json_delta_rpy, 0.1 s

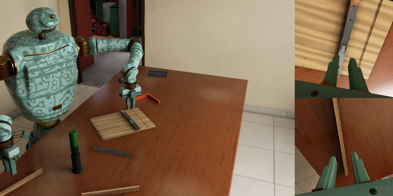R 506 -430 102, 0 0 -100, 99 17 0, 28. L 466 275 106, 0 0 -100, 33 94 0, 19. Base. Camera 1594 -774 937, -62 65 -45, 72 69 1

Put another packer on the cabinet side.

{"right": {"position": {"x": -0.9, "y": 3.4, "z": -5.9}, "rotation": {"roll": -0.2, "pitch": -0.1, "yaw": -1.0}}}
